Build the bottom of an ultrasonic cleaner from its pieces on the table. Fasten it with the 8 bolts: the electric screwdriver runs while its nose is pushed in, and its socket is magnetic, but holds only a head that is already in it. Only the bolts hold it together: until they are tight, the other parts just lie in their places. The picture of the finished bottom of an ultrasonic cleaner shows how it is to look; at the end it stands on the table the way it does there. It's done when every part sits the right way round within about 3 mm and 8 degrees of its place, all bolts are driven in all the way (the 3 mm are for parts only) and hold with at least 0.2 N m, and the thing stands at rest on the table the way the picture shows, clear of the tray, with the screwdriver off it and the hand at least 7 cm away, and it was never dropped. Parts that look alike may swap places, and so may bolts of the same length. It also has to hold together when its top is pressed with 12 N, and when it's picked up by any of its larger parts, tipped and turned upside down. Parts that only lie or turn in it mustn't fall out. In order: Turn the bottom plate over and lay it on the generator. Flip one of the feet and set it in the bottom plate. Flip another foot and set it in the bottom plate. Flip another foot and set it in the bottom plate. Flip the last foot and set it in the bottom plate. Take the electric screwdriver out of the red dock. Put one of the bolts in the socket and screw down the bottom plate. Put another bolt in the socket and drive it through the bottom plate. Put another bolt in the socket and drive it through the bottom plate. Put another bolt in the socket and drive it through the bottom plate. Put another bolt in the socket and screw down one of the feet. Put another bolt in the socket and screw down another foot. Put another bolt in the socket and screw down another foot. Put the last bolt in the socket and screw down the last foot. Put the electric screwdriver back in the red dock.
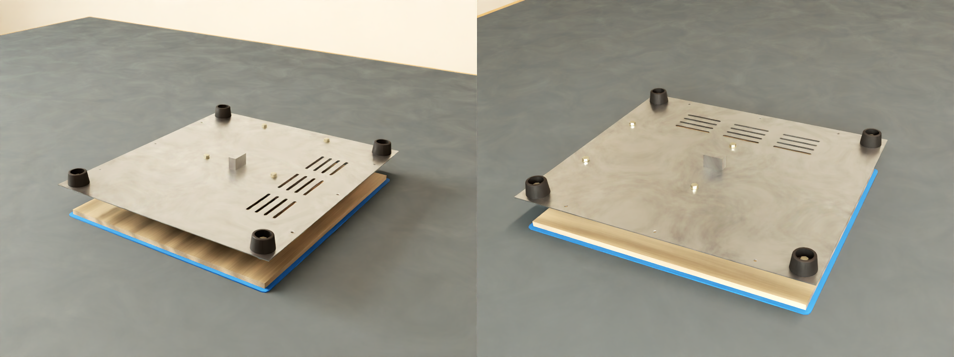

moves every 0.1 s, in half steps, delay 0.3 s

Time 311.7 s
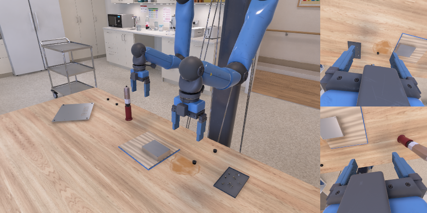C526 R474611524500600500428500569094e532578573 L525602411500600500428500569094e579565466

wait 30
R501500494500494500500
R503500485500488500460
R503500472500478500460
R504502458500466500460
R506502441500452500460
R506500428500440500460
R505500424500436500466
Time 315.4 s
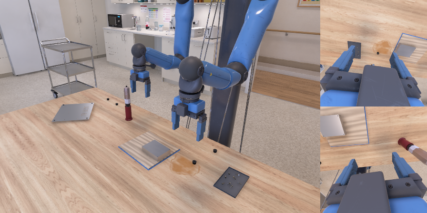C526 R474611520500600500419500559086e530578571 L525602411500600500428500569094e579565466

R505502427500436500500
R505504427500436500500
R505504424499436498500
R505504424499436498500
R506502428500438500500
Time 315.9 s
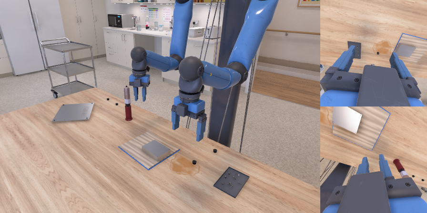C526 R476612500499600501400499505030e522576559 L525602411500600500428500569094e579565466

R505500439498448501500
R503500453497462500500
R503500469499474498500
R505500481500484500500
hold
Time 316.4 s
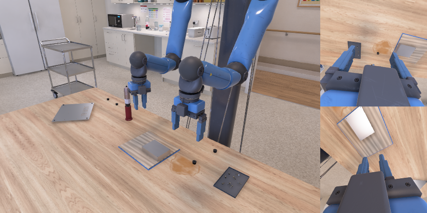C526 R477613482499600501411500455030e518573548 L525602411500600500428500569094e579565466

R502498499498498501500
hold
hold
hold
hold
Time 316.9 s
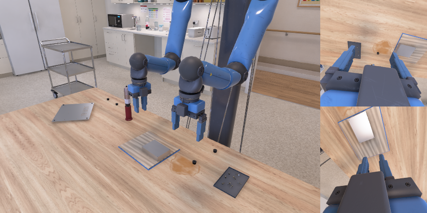C526 R478613477499600501418500443030e517572545 L525602411500600500428500569094e579565466

B500499500
B500495501
B499489503
R497500503 B498484504
B498479505
B498473506
B497468508
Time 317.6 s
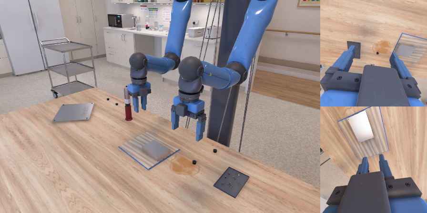C526 R477613478499600501418500442030e515572547 L524603412500600501427500569094e577565468

B497465509
B497461510
B496457511
B496453512
B496450512
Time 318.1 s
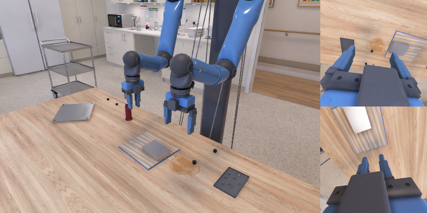C526 R468613487499600500420500440030e505572556 L517602422500600500425500567094e569565479

B495446513
B495444514
B495442515
B495441515
B495440515
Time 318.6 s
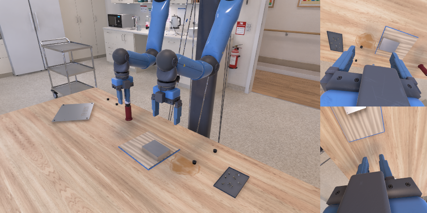C526 R453613501499600500423500437030e487572572 L505602439500600500422500563094e555565498

B496439515
B495438515
B495439515
B495440515
B495441515
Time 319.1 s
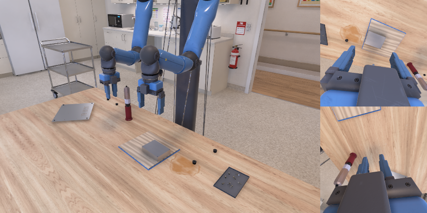C526 R432613520499600500427500432030e458572595 L488602461500600500419500558094e531565526

B495443514
B496445513
B496447513
B495450513
B496454512
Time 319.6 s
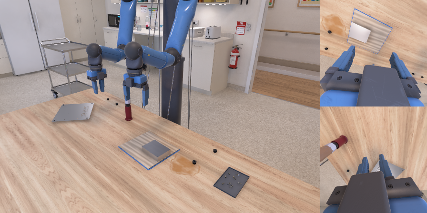C526 R413613534499600500431500428030e438572608 L472602478500600500416500554094e514565543

B496457511
B497461509
B497465508
B497470508
B497475507
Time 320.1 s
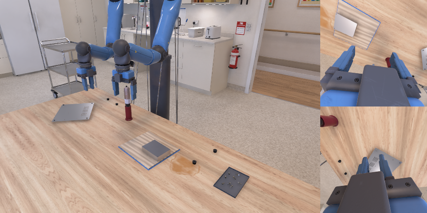C526 R396613546499600500434500425030e418572621 L457602493500600500413500550094e497565559

B498480505
B499484503
B499490502
B500495501
hold
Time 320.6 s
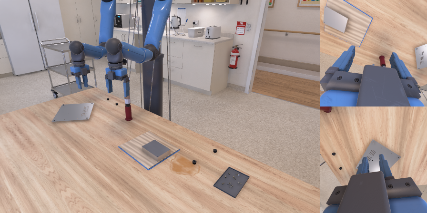C526 R385613553499600500436500423030e405572629 L448602501500600500412500547094e486565569

hold
hold
hold
hold
hold
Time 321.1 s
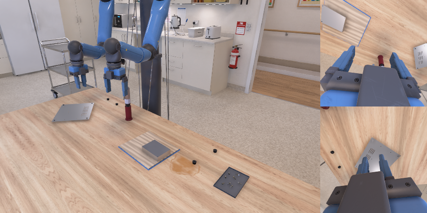C526 R384613554499600500436500423030e403572630 L446602502500600500412500547094e484565570

hold
hold
hold
hold
hold
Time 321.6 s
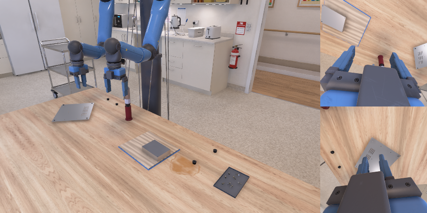C526 R383613554499600500436500423030e403572630 L446602503500600500412500547094e484565570

hold
hold
R501508502
R501516502
R501532502
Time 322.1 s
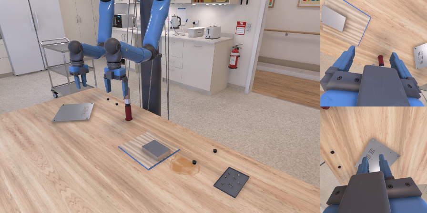C526 R384613554499600500436500423030e403572630 L447602503500600500412500547094e484565570

R500546503
R499562506
R499574506
R498584504500502500500
R494590502
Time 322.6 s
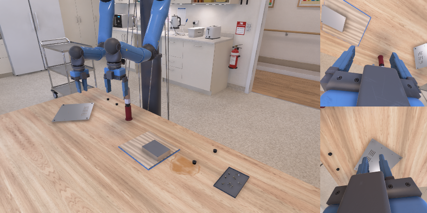C526 R384622554499600500436500423030e403572631 L447602503500600500412500547094e484565570

R497588505
R501582507
R501568504
R501554502
R503538500
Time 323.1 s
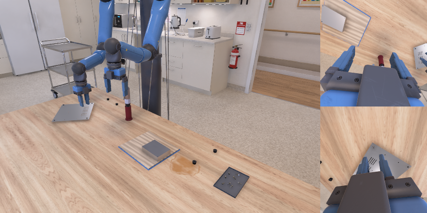C526 R383648556499600501436500423030e403572631 L446602502500600500412500547094e484565570

R504524499
R503510500
R501502502
hold
hold
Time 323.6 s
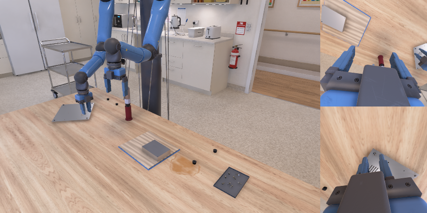C526 R384658556499600501436500423030e402571629 L447602503500600500412500547094e484565570

hold
hold
hold
R500500500
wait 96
R497502500500502500490
R494508499
R493514498
R496522498
R499524498
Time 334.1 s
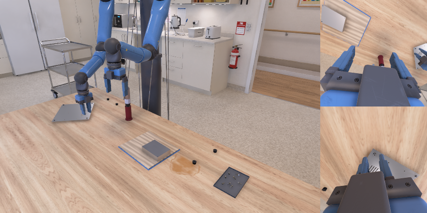C526 R383659556499600500435500424030e402571628 L447602503500600500412500547094e484565570

R500524500
R500522500
R502516499
R503512500
R501508502
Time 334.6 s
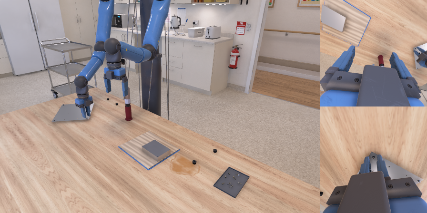C526 R383665556499600501435500424020e401569624 L447602503500600500412500547094e484565570

R500504500
R500502500
hold
hold
R498500501500500500480
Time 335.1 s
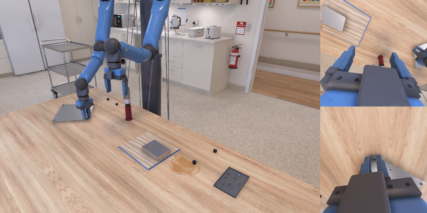C526 R383668556499600500435500424020e401568622 L447602503500600500412500547094e484565570

hold
hold
hold
hold
hold
hold
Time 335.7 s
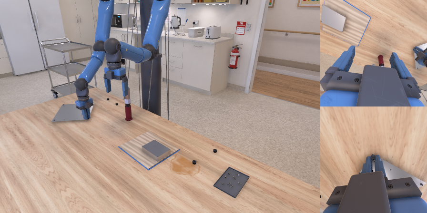C526 R383668556499600500435500424008e400568622 L447602503500600500412500547094e484565570

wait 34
R500498500
R500496500499500498500
R498494501497500497500
R500490503496500495500
R500486503495500494500
R497480503494500492500
R495474504492500491500
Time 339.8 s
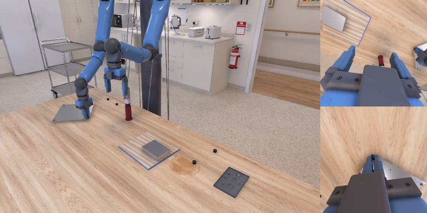C526 R383666556502600499435500424008e400569624 L447602502500600500412500547094e484565570

R495468504491500492500
R495462504490500490500
R495462504491500489500
R497466505492500491500
R497472503494500492500
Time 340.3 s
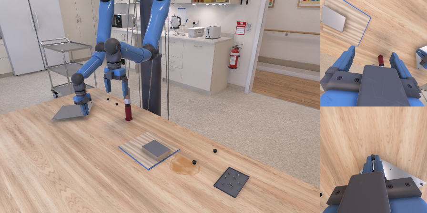C526 R382660557509599492435500424008e400572631 L446602502500600501412500547094e484565570

R500482503496500495500
hold
R500496500
hold
hold
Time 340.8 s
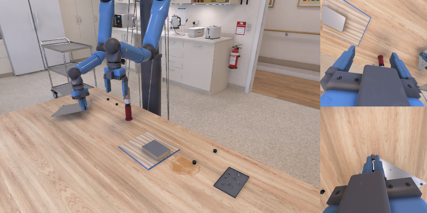C526 R381653558516598486435500424008e401574637 L446602503500600500412500547094e484565570

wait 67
R500498500499500498500
R500494500 L494498505
R498486501497500497500 L483498511501498502460
R495476504495500494500 L470500520504496502460
R493466504492500491500 L456502528504494502460
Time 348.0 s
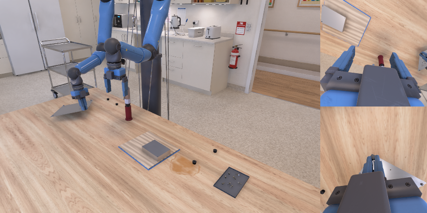C526 R381653557517598486435500424008e401574637 L446602503500600500412500547094e484565570

R487456506490502488500 L439500537505492503500
R482446507486502486500 L425498544507490505500
R479442509486502486500 L419498546508490506460
R478442511486504483500 L419496546508488506462
R475444510486504483500 L420496547508488506500
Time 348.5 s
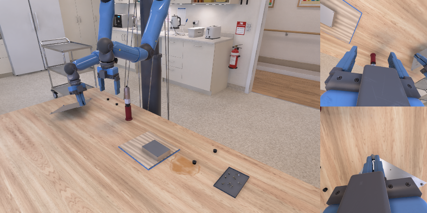C526 R379644558525594478434500425008e400575640 L434603510498600504409496542077e480564571

R472448510486504486500 L421498549509488505500
R468450511486506486500 L431498546511486507500
R463448515486506486500 L445498543512484508500
R461450519486506486500 L459496539515482509500
R461454519485506484500 L467494535518480509500
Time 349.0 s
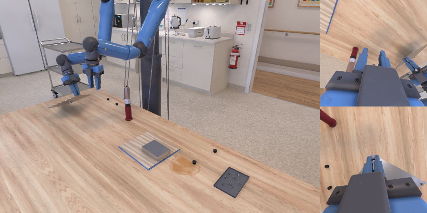C526 R371627561539584463431500428008e398576646 L410602524491599513405488529032e470561573

R460458520485506484500 L477494532519476508500
R457460520486506486500 L484496528522474508500
R458460521486506486500 L486496527524476507500
R458460524484508487500 L486496527522478505500
R458460524484510487500 L485496525522478505500
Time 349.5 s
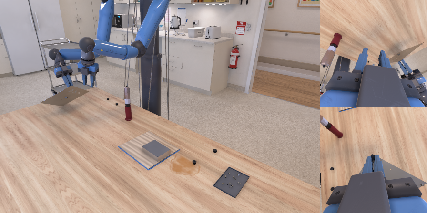C526 R360614566548571449427500432008e393575647 L402601533480595526403478506032e469561574

R459462529484508487500 L485496525525476505500
R460466530484508487500 L485496525527476504500
R461470532484508487500 L487496526525478503500
R461472534483508488500 L487496526525478503500
R459474539483510488500 L485494525527478501500
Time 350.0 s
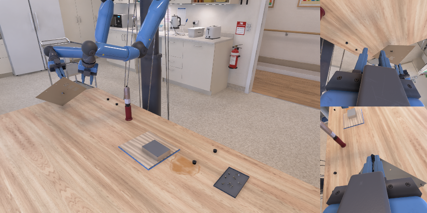C526 R349604572552557436422500438008e389574649 L398600539470587540405475481032e470562574

R456476541483510488500 L485494525527480501500
R457478543483510488500 L486496524527482501500
R465478542484510490500 L486496524527482498500
R474476537484508490500 L486492524527482498500
R485470533483506488500 L486494524528484500500
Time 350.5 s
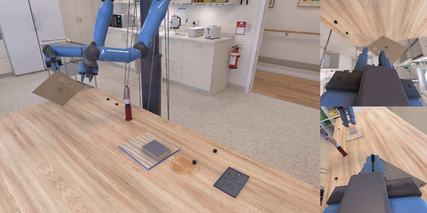C526 R337596583551535422416500445008e383573653 L394599547458573554412483455032e472563574

R494462528479504486500 L488494523530484499500
R506456521477500488500 L488492523532484497500
R516454513480498488500 L489494524530484496500
R524454507484498490500 L489496524530486496500
R530454502485496491500 L489496524529488497500
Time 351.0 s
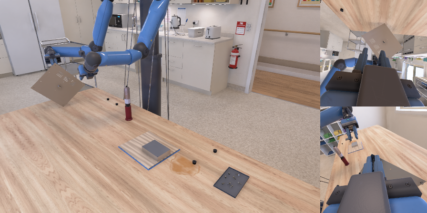C526 R333588591549516415413501450008e382573656 L390598553451559564420498440032e473563575

R539456497489496496500 L488494523530488496500
R546460493493494498500 L488492523532488495500
R549460491496494498500 L488494523532490495500
R550458488499494498500 L489494524532492495500
R546460490500494500500 L488492523532492495500
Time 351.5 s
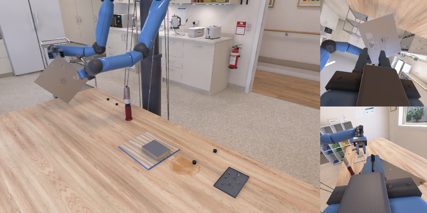C526 R342575592553502415415501447008e389575658 L386596560443539573430523433032e473564576

R544460490497494500500 L488494523530492496500
R544460490497494500500 L488494523531494493500
R548460489498494501500 L489494524532496492500
R549460491500494500500 L489492524532496495500
R548462492499496498500 L491492523530496496500
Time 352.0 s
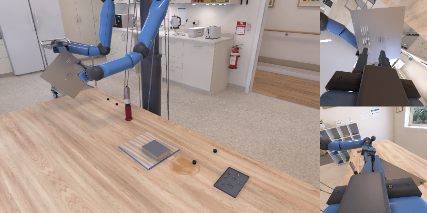C526 R354566589557501418418501443008e396577658 L383595566440521577436544437032e473564577

R541468493497496500500 L488494523526498494500
R532474495498496501500 L485496525519500495500
R522482495 L485498523513500497500
R513490497 L487498519507498499500
R507496499499498498500 L490498513
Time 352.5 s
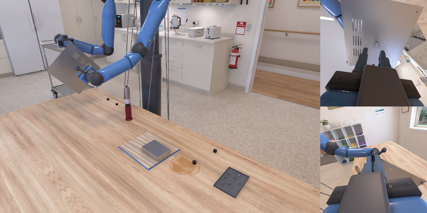C526 R366556586561501421421501439008e402578659 L379593572438503579441564451032e471564578

L495500509500500500500
hold
L500500503
hold
hold
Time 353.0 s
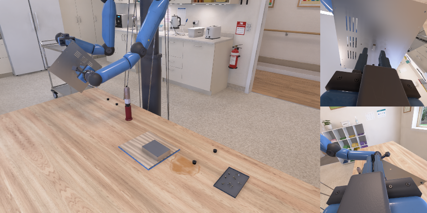C526 R369555586562501422422501438008e404578659 L376593576438500578441566454032e469564579

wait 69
L498498501500500500490
L492496506497500500500
L486496511494500499500
L484498515
L484500518
L484500521
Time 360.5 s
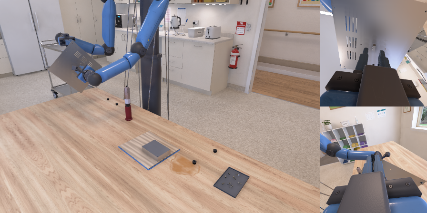C526 R369555586562501422422501438008e404578659 L375593577438501579441566453022e468564580

L485500520
L490500516
L493498514
L495498509
L497500505
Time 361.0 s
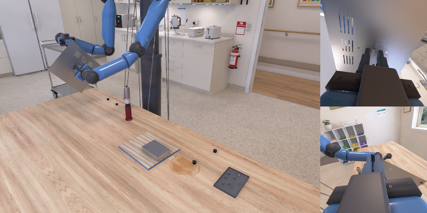C526 R369555586562501422422501438008e404578659 L370593582438502578441565452022e467563582

hold
hold
L501498502500500500478
hold
hold
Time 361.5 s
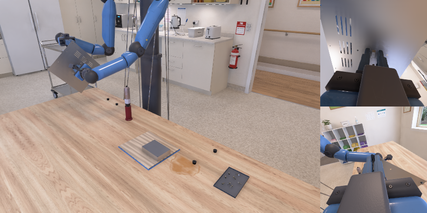C526 R369555586562501422422501438008e404578659 L369593584438502578441565452022e466563582

hold
hold
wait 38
R501498502497500500518
R501498502498500501500
hold
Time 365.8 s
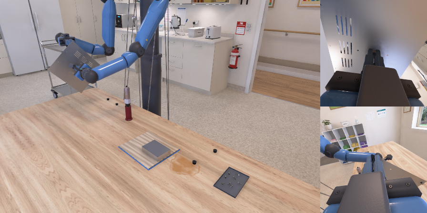C526 R369555586562501422422501438008e404578659 L369593584438502578442565452007e466564582

hold
hold
R500500503
R498500504
R495502509
R490502513
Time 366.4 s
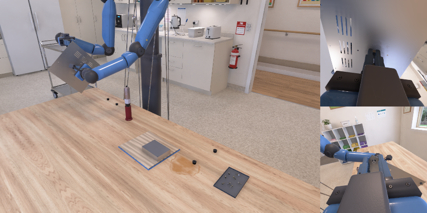C526 R369554586562501422422500438026e404578659 L369593584438502578442565452007e466564582

R487500516 L503498497
R485500520 L505498493
R487500519 L506498492
R490500513 L505496493
R495500509 L508496491
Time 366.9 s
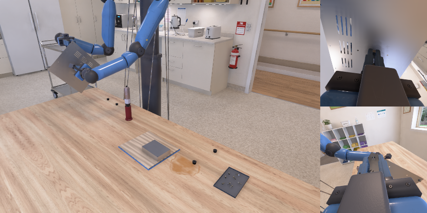C526 R366555589562501422422500438026e403578659 L369593584438502578442565452007e466564582

L513496484498500501500
L523498474493500504500
R502498499 L531500465488500507500
L536502455480502511500
L540504444475504513500
